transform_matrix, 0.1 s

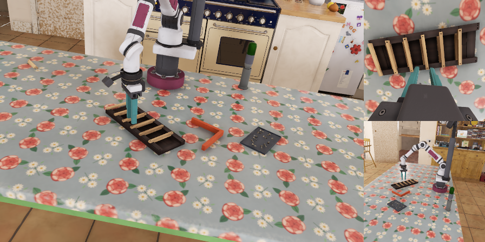R 443 -40 53, -4 4 -100, 80 60 0, 28. Camera 1395 191 644, -86 -6 -51, -13 98 12
matrix: -0.599 0.800 -0.036 0.443 0.799 0.600 0.040 -0.040 0.054 -0.005 -0.999 0.053; gripper: 0.028

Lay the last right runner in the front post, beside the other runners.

matrix: -0.503 0.863 -0.049 0.426 0.861 0.506 0.052 -0.087 0.070 -0.016 -0.997 0.053
